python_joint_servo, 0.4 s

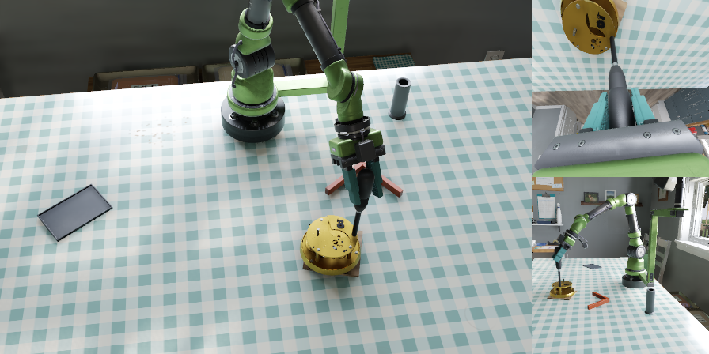R joints -29 9 -5 109 -16 31 6, 455 183 979, 56 16 -81, -28 96 -1, 39. Camera 1229 -98 1974, -64 7 -76, 11 99 0
arm.servo_j([-0.499, 0.163, -0.086, 1.895, -0.286, 0.548, 0.099])
arm.gripper.move(0.039)

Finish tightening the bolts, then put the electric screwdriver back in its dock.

arm.servo_j([-0.492, 0.158, -0.081, 1.888, -0.275, 0.565, 0.081])
arm.gripper.move(0.029)
